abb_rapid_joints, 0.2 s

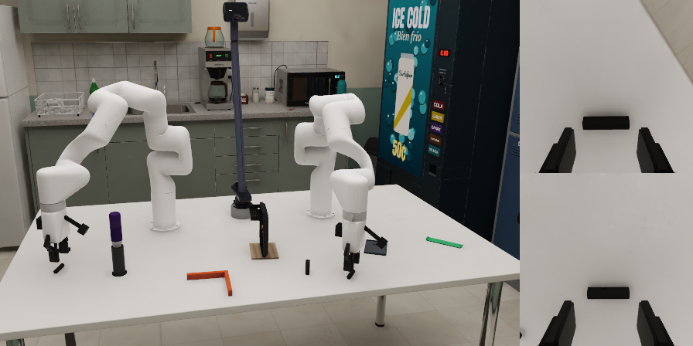R joints -17 17 -32 127 14 39 -131, 367 -683 68, 0 1 -100, 95 -32 -1, 56. L joints 19 30 -10 107 7 44 55, 613 240 55, 0 0 -100, 77 -64 0, 56. Camera 1999 -380 785, -94 21 -28, 22 98 0
T_ROB_R: MoveAbsJ [-17.1,17.0,-32.0,127.5,14.4,39.1,-130.8], vmax, fine, tool0;
T_ROB_R: g_MoveTo 56.4;
T_ROB_L: MoveAbsJ [18.8,30.2,-10.5,106.5,7.4,43.8,54.8], vmax, fine, tool0;
T_ROB_L: g_MoveTo 56.2;

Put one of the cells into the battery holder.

T_ROB_R: MoveAbsJ [-17.4,18.1,-31.3,127.9,15.3,37.5,-131.1], vmax, fine, tool0;
